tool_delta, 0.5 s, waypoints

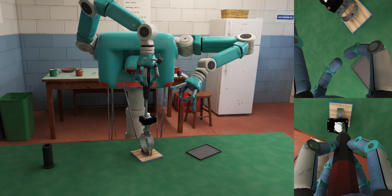R 2 240 1101, 0 100 -1, -98 0 18, 21, tips 0 -17 122, 18 0 122, 0 17 123, -16 0 123. L 169 340 1182, -57 73 -38, -49 7 87, 9, tips 0 11 111, 90 0 114, 0 -11 111, -90 0 114. Base. Camera 587, 0 27 96, 100 -1 0

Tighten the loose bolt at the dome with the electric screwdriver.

R500500499500500500485t501521487i470500480m505470480r529500481 L500500500500500500501t500500500i504500497m500500500r496500496 B500500500
